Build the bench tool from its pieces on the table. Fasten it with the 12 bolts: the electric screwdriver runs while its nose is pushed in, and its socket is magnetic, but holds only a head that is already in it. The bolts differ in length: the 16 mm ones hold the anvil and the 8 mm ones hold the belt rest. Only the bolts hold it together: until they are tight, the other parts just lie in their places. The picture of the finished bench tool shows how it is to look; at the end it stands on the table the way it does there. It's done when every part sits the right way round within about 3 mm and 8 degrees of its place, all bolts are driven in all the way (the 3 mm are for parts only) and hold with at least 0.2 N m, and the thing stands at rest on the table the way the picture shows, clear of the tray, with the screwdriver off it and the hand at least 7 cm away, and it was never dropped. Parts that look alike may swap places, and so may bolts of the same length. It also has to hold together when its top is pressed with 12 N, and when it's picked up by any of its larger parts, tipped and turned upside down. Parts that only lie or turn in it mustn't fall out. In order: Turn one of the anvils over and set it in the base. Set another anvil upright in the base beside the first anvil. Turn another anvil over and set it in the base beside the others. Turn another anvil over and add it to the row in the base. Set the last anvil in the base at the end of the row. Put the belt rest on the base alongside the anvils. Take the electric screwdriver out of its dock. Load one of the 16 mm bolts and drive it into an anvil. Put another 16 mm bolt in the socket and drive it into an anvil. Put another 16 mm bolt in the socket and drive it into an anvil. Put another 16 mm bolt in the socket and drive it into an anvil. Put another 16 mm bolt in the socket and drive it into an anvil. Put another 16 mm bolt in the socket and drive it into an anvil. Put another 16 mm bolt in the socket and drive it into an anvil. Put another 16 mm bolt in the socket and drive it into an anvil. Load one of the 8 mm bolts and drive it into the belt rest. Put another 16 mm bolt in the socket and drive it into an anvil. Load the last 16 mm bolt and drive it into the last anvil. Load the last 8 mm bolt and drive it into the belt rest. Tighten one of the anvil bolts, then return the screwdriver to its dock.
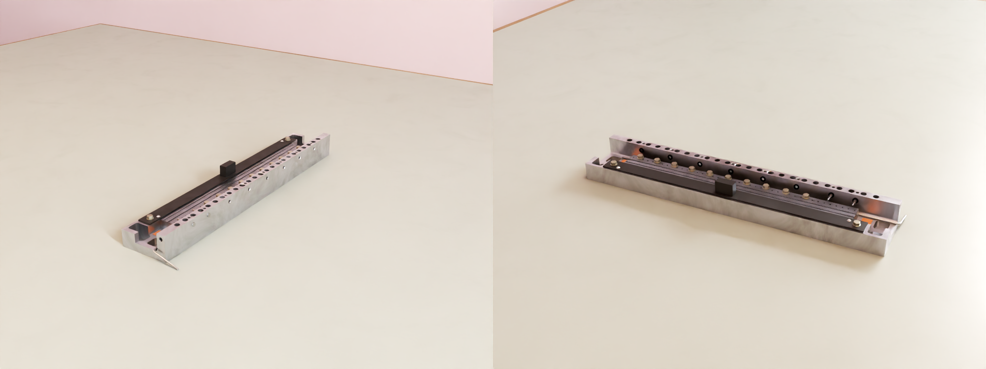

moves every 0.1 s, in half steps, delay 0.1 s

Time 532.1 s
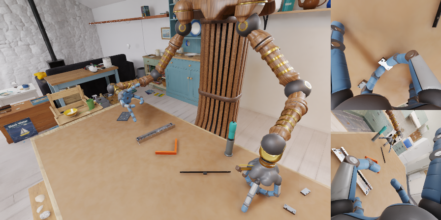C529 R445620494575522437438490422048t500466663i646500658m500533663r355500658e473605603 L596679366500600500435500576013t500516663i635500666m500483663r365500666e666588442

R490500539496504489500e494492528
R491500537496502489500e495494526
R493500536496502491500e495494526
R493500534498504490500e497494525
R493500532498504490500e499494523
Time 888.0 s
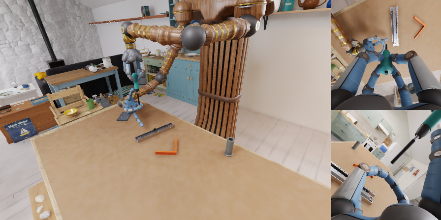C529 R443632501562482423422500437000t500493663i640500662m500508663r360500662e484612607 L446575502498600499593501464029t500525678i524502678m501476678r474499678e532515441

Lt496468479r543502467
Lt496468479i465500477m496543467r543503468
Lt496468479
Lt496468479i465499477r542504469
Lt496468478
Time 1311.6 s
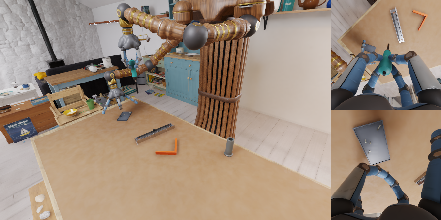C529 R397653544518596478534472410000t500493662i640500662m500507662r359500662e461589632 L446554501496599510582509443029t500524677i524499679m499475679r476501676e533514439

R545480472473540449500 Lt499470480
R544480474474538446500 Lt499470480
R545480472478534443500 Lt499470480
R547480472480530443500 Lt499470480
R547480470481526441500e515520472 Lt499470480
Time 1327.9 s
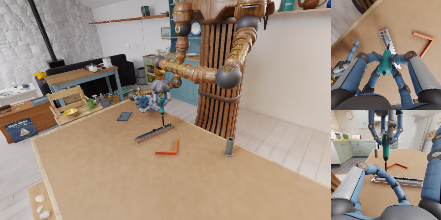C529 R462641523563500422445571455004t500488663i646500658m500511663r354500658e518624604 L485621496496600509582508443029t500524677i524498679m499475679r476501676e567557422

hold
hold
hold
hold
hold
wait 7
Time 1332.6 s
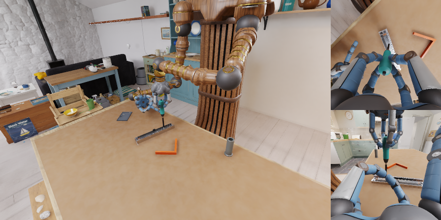C529 R462641523563500422445571455004t500488663i646500658m500511663r354500658e518624604 L485624495496600509582508443029t500524677i524498679m499475679r476501676e568558422

hold
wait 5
Rt500491506i496500503m500509506r503500503
Rt500465518i486500510m500535518r513500510
Rt500437520i474500516m500566520r526500517
Rt500424510i471500516m500576510r531500517
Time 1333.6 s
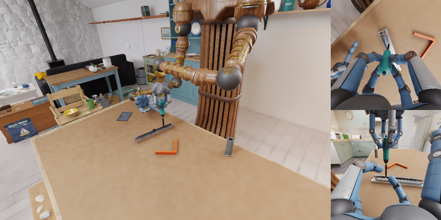C529 R462641523563500422445571455047t500466677i637500665m500532676r362500664e518624604 L485624495496600509582508443029t500524677i524498679m499475679r476501676e568558422

Rt500441499i478500512m500565499r523500512
Rt500464494m500539494
Ri495500502r505500502
hold
hold
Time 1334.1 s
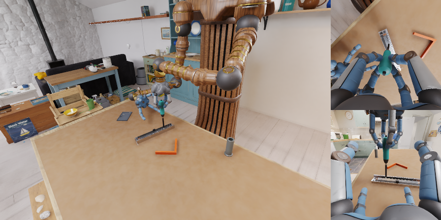C529 R462641523563500422445571455196t500391679i610500679m500609679r390500679e518624604 L485624495496600509582508443029t500524677i524498679m499475679r476501676e568558422

hold
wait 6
R504498499t500505500i495500500m500495500r505500500
R505498497t500506500
R507498494t500509500i492500500m500492500r508500500
R510498492t500503500
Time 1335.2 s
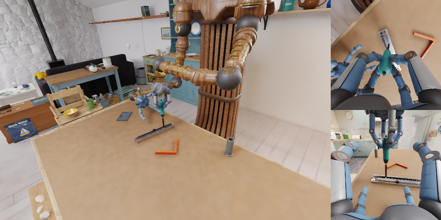C529 R463641523563500422445571455192t500394679i606500679m500605679r395500679e518624604 L485624495496600509582508443029t500524677i524498679m499475679r476501676e568558422

R514498489t500506500i493500500m500492500r507500500
R516496486t500508500m500495500
R515496485t500509500i493500500m500493500r507500500
R515498485t500507500i489500500m500490500r511500500
R517500484t500506500i489500500m500489500r511500500
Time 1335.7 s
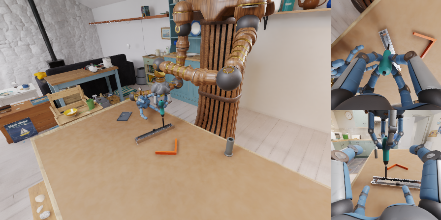C529 R465640520563500422445571455170t500406679i596500679m500595679r404500679e521625600 L485624495496600509582508443029t500524677i524498679m499475679r476501676e568558422

R519500484t500506500i489500500m500489500r511500500
R517498484t500506500i489500500m500488500r511500500
R517498484t500506500i489500500m500488500r511500500
R519498482t500507500i489500500m500488500r512500500
R517498482t500508500i489500500m500490500r511500500
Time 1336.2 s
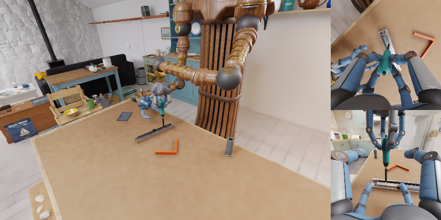C529 R469641515563500422445571455142t500416679i578500679m500578679r422500679e525625596 L485624495496600509582508443029t500524677i524498679m499475679r476501676e568558422

R517498482t500509500i488500500r512500500
R517498484t500509500i489500500m500491500r510500500
R517498484t500509500i488500500m500492500
R515498485t500511500i495500500m500488500r505500500e504496499
R515498485t500512500i493500500m500488500r508500500
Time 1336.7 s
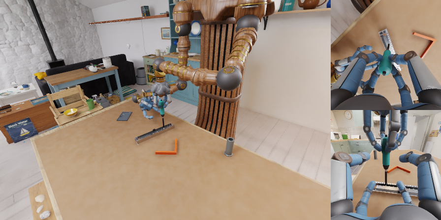C529 R473641510563500422445571455115t500430679i562500679m500564679r438500679e529625591 L485624495496600509582508443029t500524677i524498679m499475679r476501676e568558422

R517498482t500512500i494500500m500488500r512500500
R517500482t500512500i491500500m500488500r513500500
R519498482t500512500i489500500m500495500r511500500
R522498477t500511500i494500500m500494500r506500500
R525498472t500505500i494500500r504500500
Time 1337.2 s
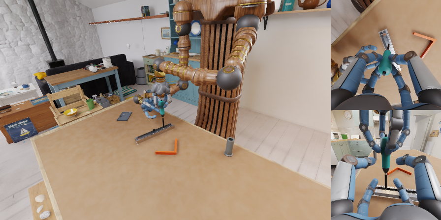C529 R477641506563500422445571455079t500449679i550500679m500547679r452500679e532625589 L485624495496600509582508443029t500524677i524498679m499475679r476501676e568558422

R526498470i498500499m500498499r503500499
R528498469t500501499i496500499m500497499r503500499e512500498
R525498472
R519498482t500501500
R512500491r501500500
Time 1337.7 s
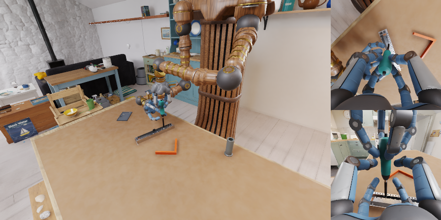C529 R483641497563500423445571455069t500455678i544500678m500543678r457500678e537625586 L485624495496600509582508443029t500524677i524498679m499475679r476501676e568558422

hold
hold
Rt500501501i500500501m500501501r498500501 Lm498543469
Rt500501501
R502498500t500501500
Rt500503499i498500500m500498500r502500500
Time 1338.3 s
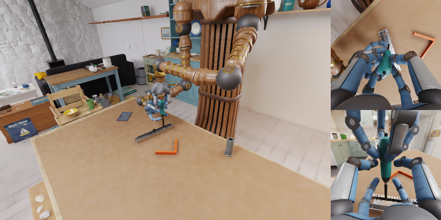C529 R485641496563500422445571455068t500456680i544500679m500544679r456500679e538624585 L485624495496600509582508443029t500524677i524498679m499475679r476501676e568558422

Rt500507500i494500500m500494500r506500500
Rt500505500
Rt500505500i494500500m500495500r506500500
Rt500506500i494500500m500494500r506500500
Ri494500500m500494500r506500500
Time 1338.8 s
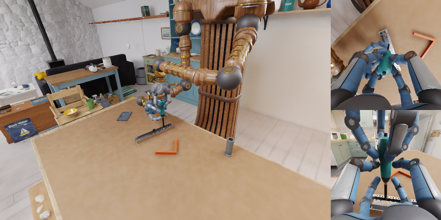C529 R485641496563500422445571455055t500463679i537500679m500538679r463500679e538624585 L485624495496600509582508443029t500524677i524498679m499475679r476501676e568558422

Rt500505500i494500500m500494500r506500500
Rt500500499i494500500m500494500r506500500 L502498500
Ri499500499m500494499r506500499
Rm500494500r506500500
Rm500494500r501500500
Rt500511495i482499492m499485492r516500492
